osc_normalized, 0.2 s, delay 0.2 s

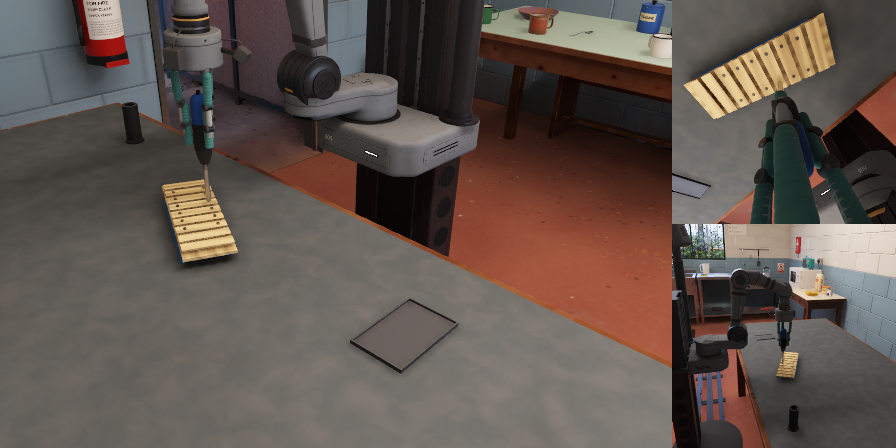R 468 -53 171, 0 1 -100, -11 -99 -1, 34. Base. Camera 1081 915 612, -62 -61 -49, -71 71 1

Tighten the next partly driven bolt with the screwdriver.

[0.000, 0.000, 0.000, 0.000, 0.000, 0.000, 0.68, 0.000, 0.000, 0.000]
